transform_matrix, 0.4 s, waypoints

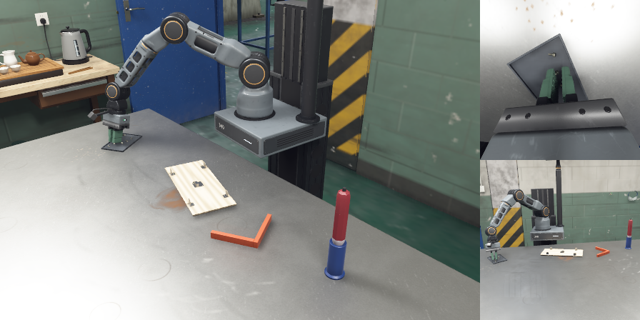R 515 -307 781, 25 10 -96, 36 -93 0, 11. Base. Camera 964 1217 1477, -50 -73 -47, -82 57 -2
matrix: 0.898 0.363 0.247 0.515 0.349 -0.932 0.101 -0.307 0.267 -0.004 -0.964 0.781; gripper: 0.011
base: 0.000 0.000 0.000

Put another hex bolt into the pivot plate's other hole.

matrix: 0.899 0.363 0.247 0.513 0.348 -0.932 0.101 -0.306 0.267 -0.004 -0.964 0.779; gripper: 0.008
